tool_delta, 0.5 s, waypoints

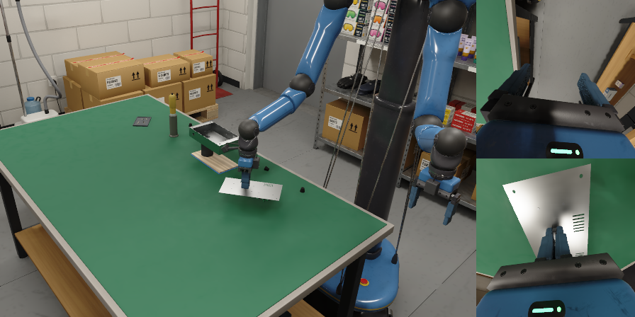R 58 878 1402, -1 100 -6, 20 6 98, 8. L 574 714 1023, 0 100 0, 66 0 -75, 94. Base. Camera 965, 2 48 88, 100 -3 0

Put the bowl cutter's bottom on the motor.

R586609377496501537493 L501500500500500500500
